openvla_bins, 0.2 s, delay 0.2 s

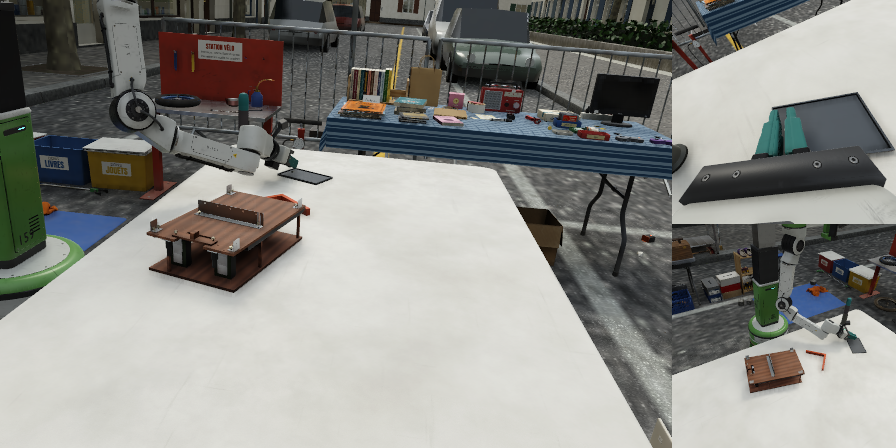R -141 -194 1764, 44 20 88, 84 25 -48, 10. Base. Camera 1266, 7 -93 -36

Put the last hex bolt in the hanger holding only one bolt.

129 131 130 128 128 128 27 128 128 128
